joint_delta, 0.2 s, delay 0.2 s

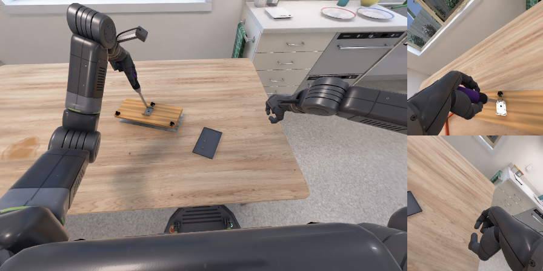R joints 110 73 -112 128 55 -62 65, 441 -286 143, 0 0 -100, 100 0 0, 2, tips 18 34 107, 18 60 108, 7 43 74, -10 40 66, -21 39 60. L joints 64 21 -24 89 21 -109 31, 600 244 223, -7 2 -100, -97 -25 6, 23, tips 15 -27 124, 24 -65 125, 6 -66 124, -10 -42 57, -22 -42 51. Torso joints 246. Base. Head -3 53. Camera 107 -5 561, 53 -4 -84, -6 -100 0

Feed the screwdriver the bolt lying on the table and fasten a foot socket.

R500500500500500500500501t500500500i499501500m500500499r500500500l500500500 L501500500500500499500485t502478493i498510497m501508497r500500500l500500500 B500500500
